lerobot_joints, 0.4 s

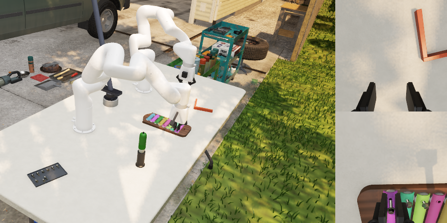R joints -12 34 45 112 -26 46 133, 518 -58 60, -5 8 -100, -100 -5 4, 11. L joints 29 -23 -24 151 -12 50 107, 390 302 150, 0 0 -100, 100 4 0, 45. Camera 1058 -1475 1010, -35 80 -49, 88 46 12
{"right_j1.pos": -12.2, "right_j2.pos": 34.2, "right_j3.pos": 45.0, "right_j4.pos": 112.1, "right_j5.pos": -25.6, "right_j6.pos": 45.7, "right_j7.pos": 133.4, "right_grip.pos": 12, "left_j1.pos": 28.9, "left_j2.pos": -22.9, "left_j3.pos": -23.8, "left_j4.pos": 151.4, "left_j5.pos": -11.8, "left_j6.pos": 50.2, "left_j7.pos": 106.6, "left_grip.pos": 50}

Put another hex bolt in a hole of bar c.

{"right_j1.pos": -12.3, "right_j2.pos": 34.5, "right_j3.pos": 44.8, "right_j4.pos": 112.2, "right_j5.pos": -25.7, "right_j6.pos": 45.4, "right_j7.pos": 133.3, "right_grip.pos": 8, "left_j1.pos": 28.9, "left_j2.pos": -22.9, "left_j3.pos": -23.8, "left_j4.pos": 151.4, "left_j5.pos": -11.8, "left_j6.pos": 50.2, "left_j7.pos": 106.7, "left_grip.pos": 50}
